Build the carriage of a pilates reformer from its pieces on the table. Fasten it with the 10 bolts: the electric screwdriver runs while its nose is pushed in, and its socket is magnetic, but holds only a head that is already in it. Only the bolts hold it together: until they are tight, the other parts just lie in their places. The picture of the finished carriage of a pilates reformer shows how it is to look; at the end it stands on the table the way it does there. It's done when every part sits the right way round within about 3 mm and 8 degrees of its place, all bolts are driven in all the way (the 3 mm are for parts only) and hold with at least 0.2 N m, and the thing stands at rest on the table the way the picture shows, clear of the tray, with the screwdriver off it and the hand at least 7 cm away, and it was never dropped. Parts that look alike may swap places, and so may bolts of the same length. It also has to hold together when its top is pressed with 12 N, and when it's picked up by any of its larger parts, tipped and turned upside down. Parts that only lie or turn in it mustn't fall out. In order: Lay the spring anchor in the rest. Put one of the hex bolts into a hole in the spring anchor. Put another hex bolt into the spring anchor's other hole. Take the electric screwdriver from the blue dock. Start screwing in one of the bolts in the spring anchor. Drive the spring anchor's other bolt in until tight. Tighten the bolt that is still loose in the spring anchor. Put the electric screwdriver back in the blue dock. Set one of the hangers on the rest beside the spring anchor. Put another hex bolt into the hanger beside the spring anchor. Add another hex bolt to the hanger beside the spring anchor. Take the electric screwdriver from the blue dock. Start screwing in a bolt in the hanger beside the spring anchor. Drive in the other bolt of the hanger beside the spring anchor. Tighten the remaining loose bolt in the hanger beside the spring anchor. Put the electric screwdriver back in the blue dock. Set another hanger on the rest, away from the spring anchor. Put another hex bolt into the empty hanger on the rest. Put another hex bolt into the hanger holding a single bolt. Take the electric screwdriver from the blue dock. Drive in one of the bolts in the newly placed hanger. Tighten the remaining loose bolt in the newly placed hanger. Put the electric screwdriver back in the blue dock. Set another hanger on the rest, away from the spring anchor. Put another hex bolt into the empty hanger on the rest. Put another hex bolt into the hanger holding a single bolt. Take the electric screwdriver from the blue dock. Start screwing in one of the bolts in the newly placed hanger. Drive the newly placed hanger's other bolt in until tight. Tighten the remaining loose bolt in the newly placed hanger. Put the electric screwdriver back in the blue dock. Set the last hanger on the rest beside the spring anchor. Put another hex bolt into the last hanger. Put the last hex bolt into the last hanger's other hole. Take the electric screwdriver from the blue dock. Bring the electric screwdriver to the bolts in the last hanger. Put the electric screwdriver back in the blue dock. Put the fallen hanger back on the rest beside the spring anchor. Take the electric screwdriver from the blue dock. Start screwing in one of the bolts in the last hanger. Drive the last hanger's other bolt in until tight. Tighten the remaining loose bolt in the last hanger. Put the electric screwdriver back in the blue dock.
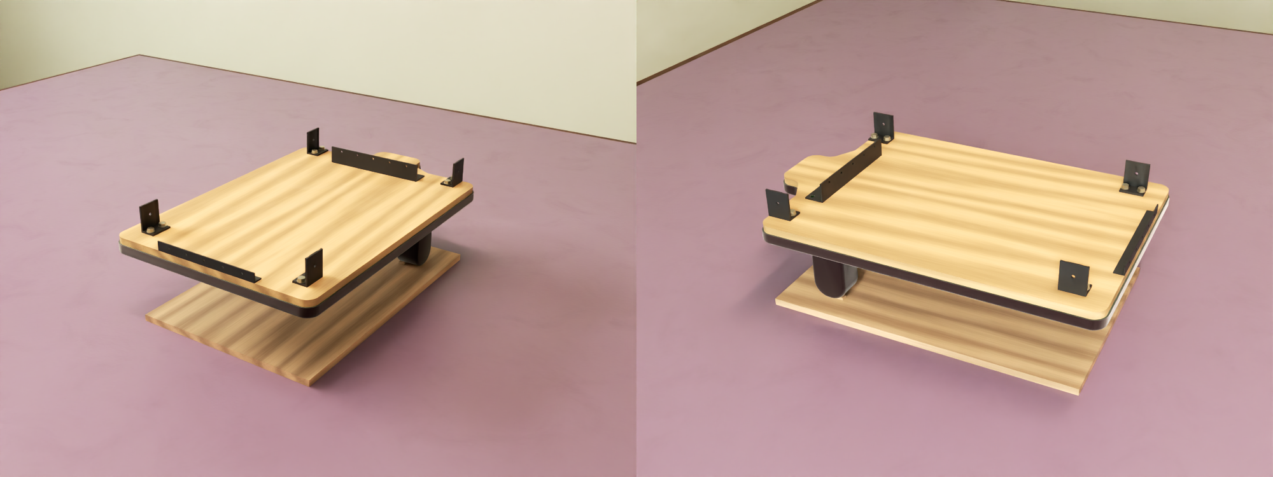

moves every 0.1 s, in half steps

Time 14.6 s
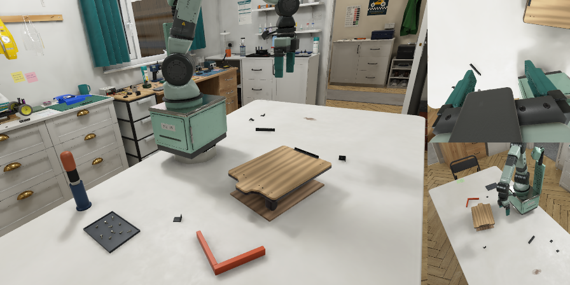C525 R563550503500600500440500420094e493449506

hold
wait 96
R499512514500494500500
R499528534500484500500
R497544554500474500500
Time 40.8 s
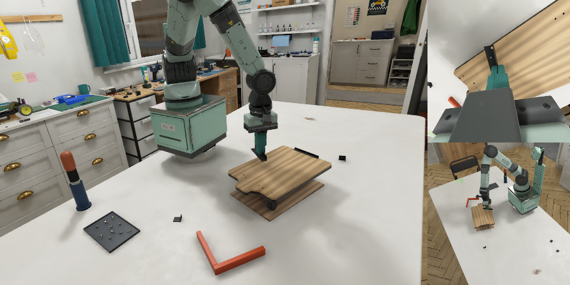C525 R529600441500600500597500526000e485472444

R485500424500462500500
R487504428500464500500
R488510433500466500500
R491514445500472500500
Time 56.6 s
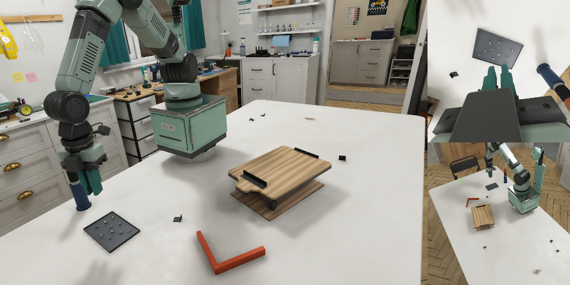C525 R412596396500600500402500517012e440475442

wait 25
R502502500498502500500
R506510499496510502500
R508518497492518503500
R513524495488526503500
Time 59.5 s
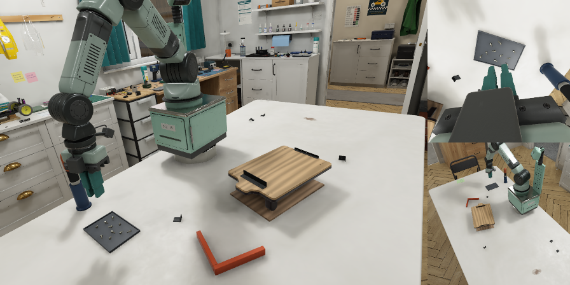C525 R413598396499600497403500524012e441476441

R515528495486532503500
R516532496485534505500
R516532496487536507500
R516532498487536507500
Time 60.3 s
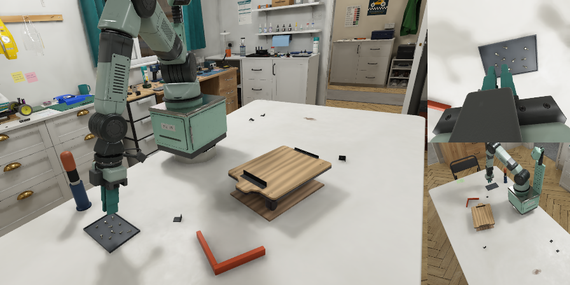C525 R420611394483597482427500568012e451481434

R516534498489532511500
R518536498489534511500
R516534500491534511500
R518534500493532511500
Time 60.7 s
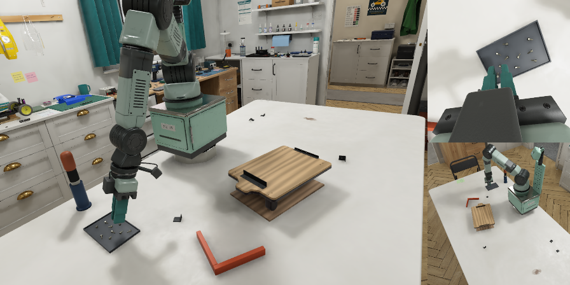C525 R423619394471594480445501584012e463489428

R516532500495528512500
R512528499495520510500
R508520499495512506500
R504510500498506504500
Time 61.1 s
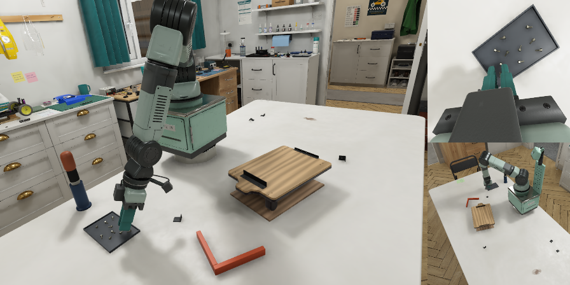C525 R426625394462591482459501591012e476497425

hold
hold
hold
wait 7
R500502500
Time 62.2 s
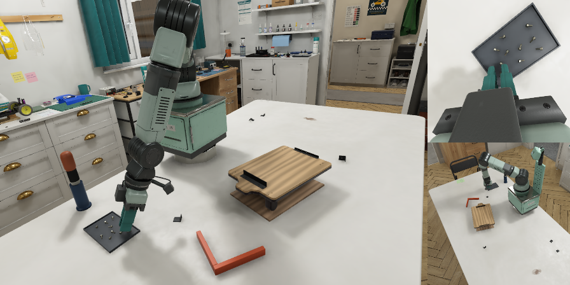C525 R426625394461591483460500592012e477498424

R500506500500502498500
R498512502
R498514502
R500514500502500500500
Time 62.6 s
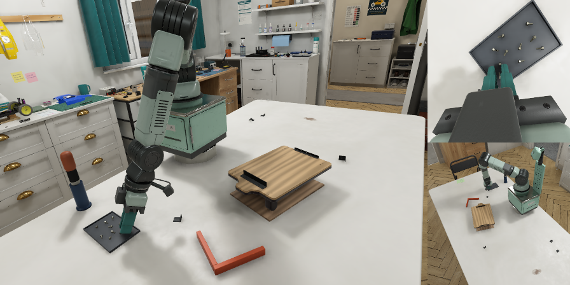C525 R426627394462591483461500592012e476499424

R500510500
R500506500
R500504500
R500502500500500500488
hold
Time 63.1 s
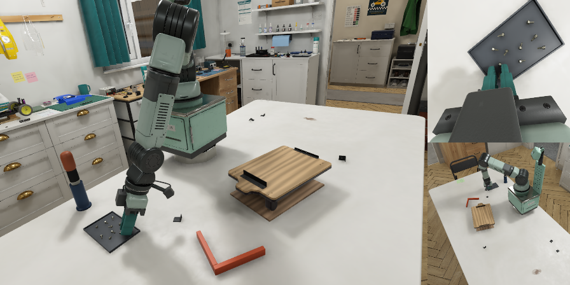C525 R426629394462591484461500592012e476501423

hold
hold
hold
hold
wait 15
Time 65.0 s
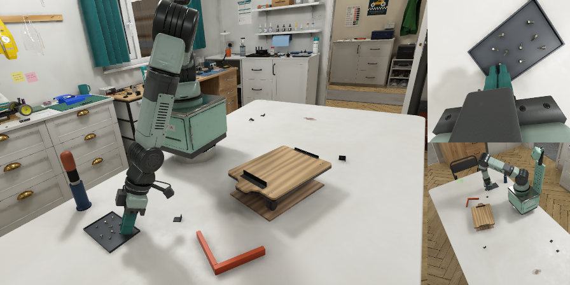C525 R426629394462591484461500592006e476501423

hold
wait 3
R504498500
R522484504
R546468506
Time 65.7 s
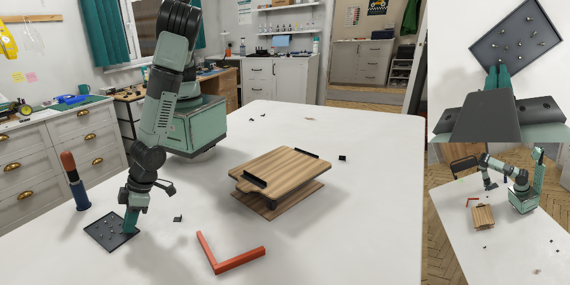C525 R429626394462591484461500592006e478500424

R571458513
R584460522
R590464529
R589468531500498500500
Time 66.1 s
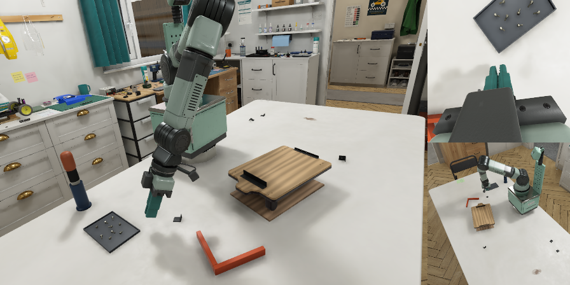C525 R446618399462591484460500592006e497494432

R591468531500492500500
R593468531500486500500
R591474533500476500500
R591478537500468500500
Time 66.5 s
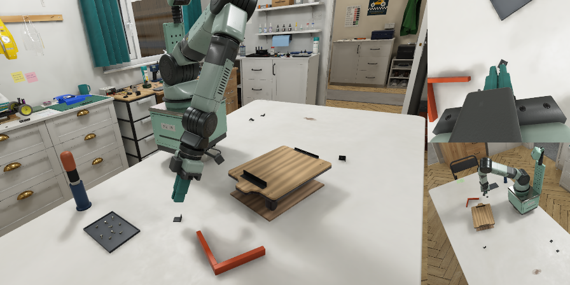C525 R466612406465591478449500586006e513488446

R592480543500464500500
R590478545500464500500
R588478547502464500500
R590476551502464500500
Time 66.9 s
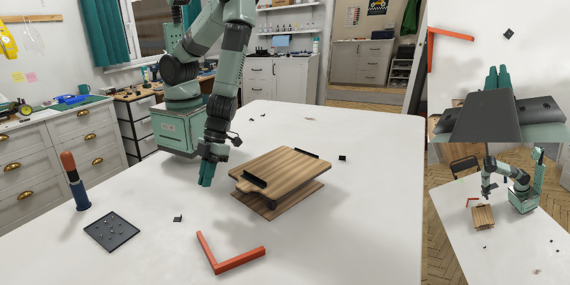C525 R483608414470591471430500572006e518480459

R587478553500466500500
R587480553500466500500
R589484557500466500500
R589488559500466500500
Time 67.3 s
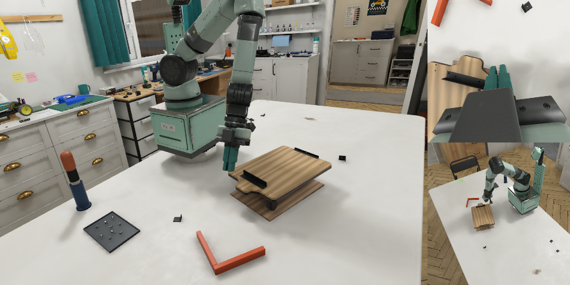C525 R502604425478591464414500552006e525475476

R585492560500466500500
R581496560500466500500
R573502557502470500500
R563508552502474500500
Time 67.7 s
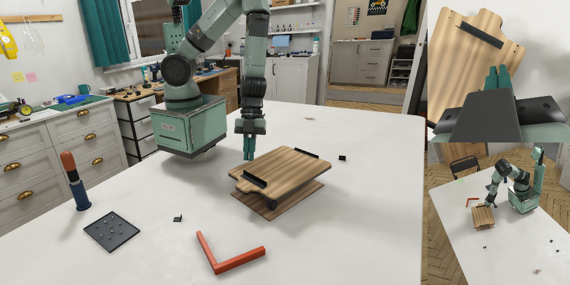C525 R520603438488591460404499528006e530474491

R543516536500484498500
R526518523500490498500
R511512509
R504504502
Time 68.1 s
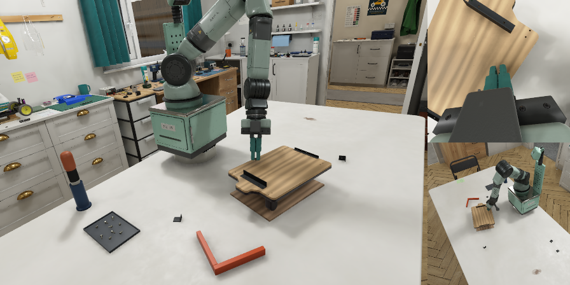C525 R525606442491591460402500521006e532475494

hold
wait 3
R500504500
R500510502
R500512502
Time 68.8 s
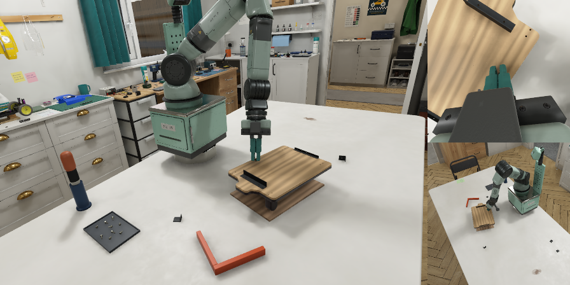C525 R525607443491591460402500522006e532476493

R500508500
R500504500
R500502500500500500515
R498500500500500500507
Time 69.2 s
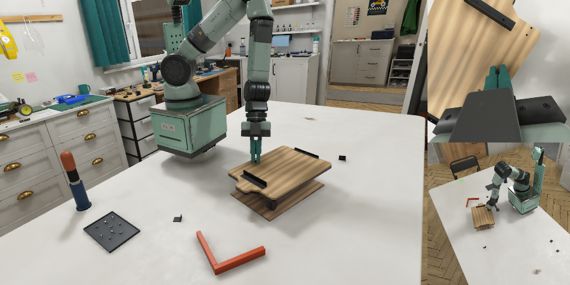C525 R525608443491591460402500522006e532477491

R500500500
hold
hold
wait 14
R500496500496500502500
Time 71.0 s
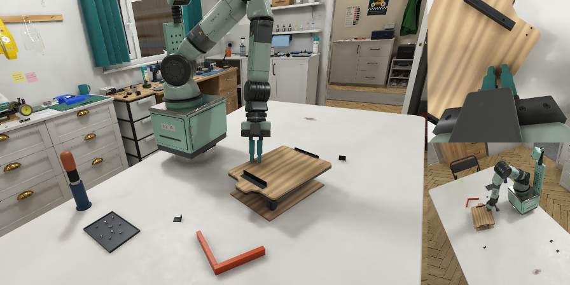C525 R525608443491591460402500522013e532477491

R500490500488500503500e518510548
R500488502478498504500
R500490502469498505500
R500494502465498507500
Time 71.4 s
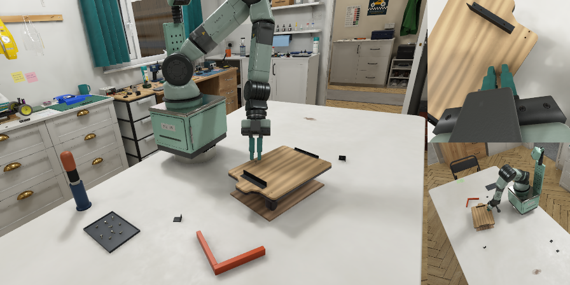C525 R525606443489584447402500521013e537481504

R500494502463498509500
R500494500463498507500e530580623
R502494500463498507500
R502496502463498507500e510598622
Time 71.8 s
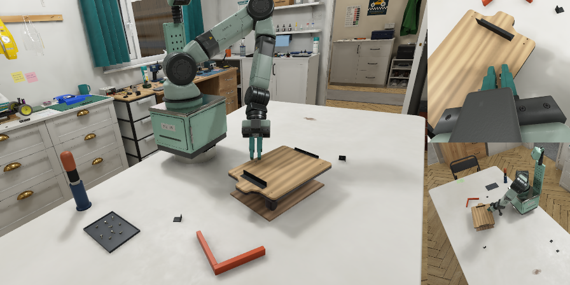C525 R525605443486567427402500519013e544497529

R502498504463498507500
R502498504463498507500
R500498502463498507500
R498500504465498505500
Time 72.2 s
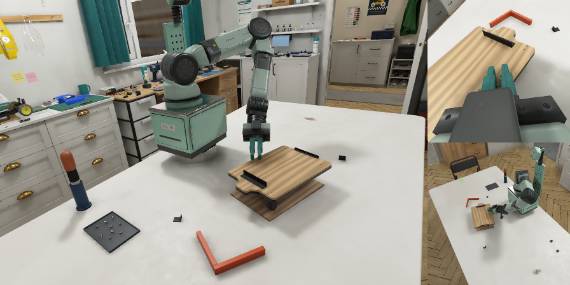C525 R526604444484544412402500518013e544515547

R498500504469498505500
R500500504474500503500
R502500502480500504500
R500502502488500503500
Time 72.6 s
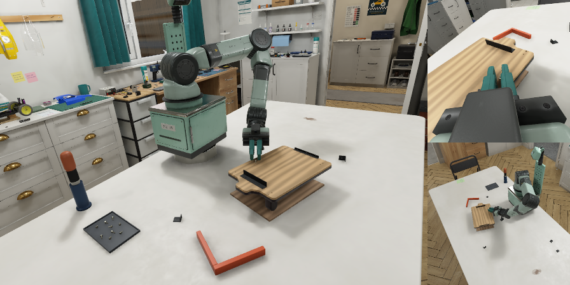C525 R525604445483526405402500517013e544525550

hold
R500500500
hold
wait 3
R500504500
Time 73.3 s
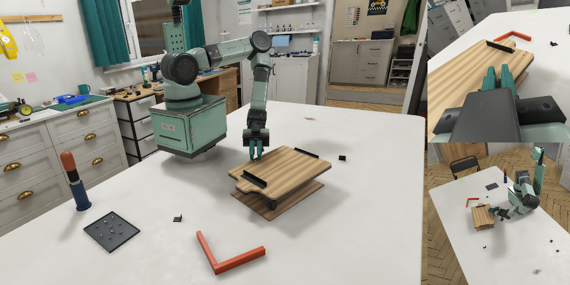C525 R525605445483524404402500517013e544526550

R500506500500498500500
R500506498
R500506498
hold
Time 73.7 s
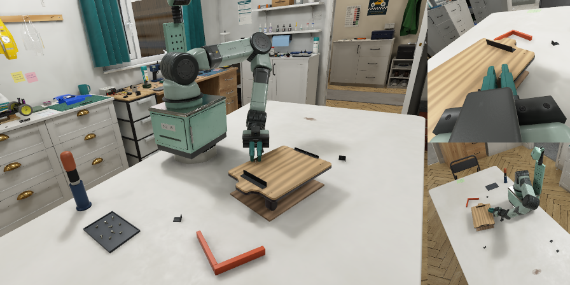C525 R525606444484524404401500517013e544528550

R500502500500500500487
hold
hold
hold
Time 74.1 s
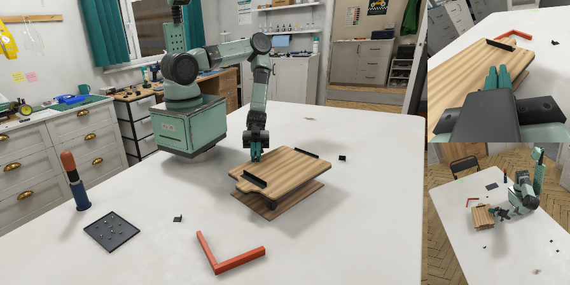C525 R525606444484524404401500517006e544528550

hold
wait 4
Re523466448
hold
hold
